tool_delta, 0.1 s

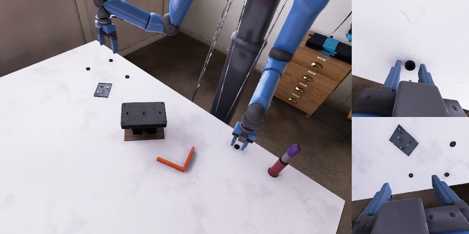R -289 598 978, 0 100 0, -76 0 66, 94. L 370 812 562, 0 100 0, -88 0 47, 40. Base. Camera 835, 7 75 66, 100 -9 0

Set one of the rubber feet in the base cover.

R500500500 L500500508 B500500500
